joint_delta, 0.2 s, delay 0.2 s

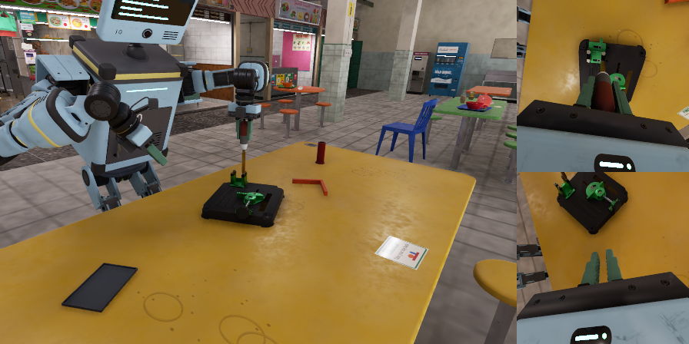R joints 86 53 -46 105 -81 82 -34, 512 -207 252, 10 60 -80, 98 -17 0, 14. L joints 127 43 -96 109 99 -90 -6, 469 187 239, -1 0 -100, 95 31 -1, 30. Torso joints 422. Base. Camera 1229 -688 529, -58 74 -35, 78 63 3

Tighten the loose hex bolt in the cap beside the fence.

R509499506502502507505500 L522501487502511509471471 T495 B500500500
